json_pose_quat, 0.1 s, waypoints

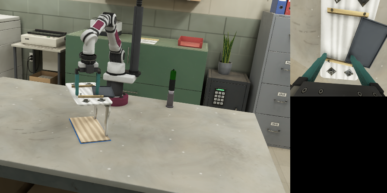R 484 2 208, 0 0 -100, -57 82 0, 80. Camera 1778 473 669, -94 -15 -32, -19 98 9
{"arm": {"position": [0.484, 0.002, 0.208], "rotation": [0.001, 0.297, -0.955, 0.002], "gripper": 0.080}}

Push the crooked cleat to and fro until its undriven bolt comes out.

{"arm": {"position": [0.484, 0.002, 0.218], "rotation": [0.002, 0.297, -0.955, 0.001]}}
